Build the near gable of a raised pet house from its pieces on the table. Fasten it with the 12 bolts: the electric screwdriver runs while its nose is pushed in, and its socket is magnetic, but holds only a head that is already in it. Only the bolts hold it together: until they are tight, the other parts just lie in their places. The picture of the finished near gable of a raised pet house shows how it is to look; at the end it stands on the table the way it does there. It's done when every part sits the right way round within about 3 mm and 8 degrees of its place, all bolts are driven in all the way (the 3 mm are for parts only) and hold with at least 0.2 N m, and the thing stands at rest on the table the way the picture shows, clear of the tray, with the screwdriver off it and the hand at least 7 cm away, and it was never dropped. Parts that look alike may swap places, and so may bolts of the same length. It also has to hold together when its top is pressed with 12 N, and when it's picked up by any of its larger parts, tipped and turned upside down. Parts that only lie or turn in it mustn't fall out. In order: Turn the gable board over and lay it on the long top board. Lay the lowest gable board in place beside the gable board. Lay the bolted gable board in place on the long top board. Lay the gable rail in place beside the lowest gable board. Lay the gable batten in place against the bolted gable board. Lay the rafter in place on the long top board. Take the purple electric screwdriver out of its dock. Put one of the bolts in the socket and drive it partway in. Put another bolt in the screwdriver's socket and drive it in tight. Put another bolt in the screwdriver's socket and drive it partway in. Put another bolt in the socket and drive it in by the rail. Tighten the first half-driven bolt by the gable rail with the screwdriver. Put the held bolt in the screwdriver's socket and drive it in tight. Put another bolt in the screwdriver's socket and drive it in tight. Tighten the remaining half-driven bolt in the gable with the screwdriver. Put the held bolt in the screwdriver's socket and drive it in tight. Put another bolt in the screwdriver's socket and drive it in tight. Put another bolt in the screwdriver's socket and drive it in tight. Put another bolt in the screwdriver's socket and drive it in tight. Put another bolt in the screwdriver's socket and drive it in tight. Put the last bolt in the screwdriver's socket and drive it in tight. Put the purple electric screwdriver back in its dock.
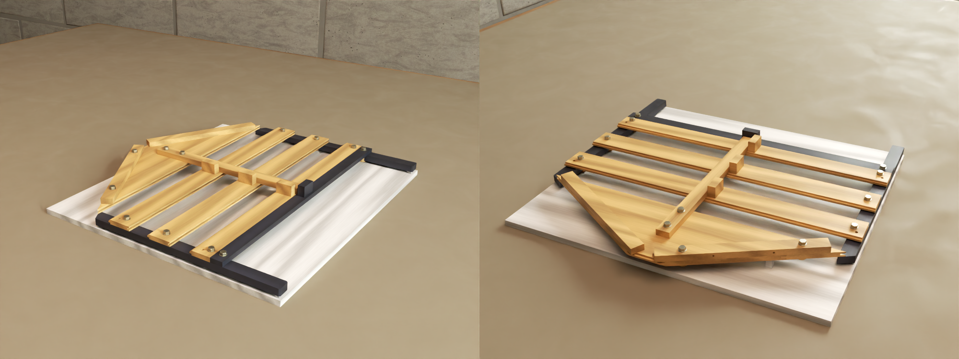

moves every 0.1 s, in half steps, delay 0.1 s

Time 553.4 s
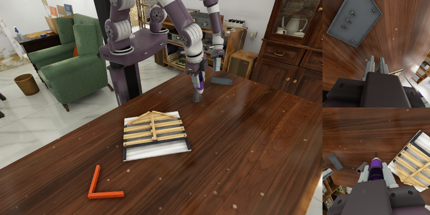C539 R538604417519598510439519423034e486503445 L588637518498587451511452413014e557525552

R482516423481506525500 L533514606517550462500e510504550
R484512442486504518500 L528514607518550464500
R488506464488502511500 L525514606519552468500
R488504481493502508500 L517516605519552473500
